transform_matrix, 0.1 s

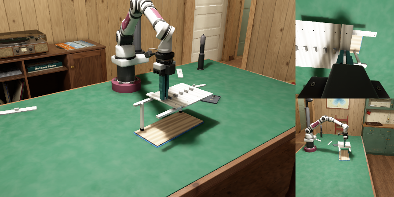R 498 -122 158, 0 1 -100, 12 -99 -1, 7. Camera 1231 -710 570, -75 52 -41, 57 82 0
matrix: 0.992 0.124 0.000 0.498 0.124 -0.992 0.006 -0.122 0.001 -0.006 -1.000 0.158; gripper: 0.007

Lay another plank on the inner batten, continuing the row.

matrix: 0.992 0.126 0.003 0.498 0.126 -0.992 0.004 -0.122 0.003 -0.003 -1.000 0.158; gripper: 0.000
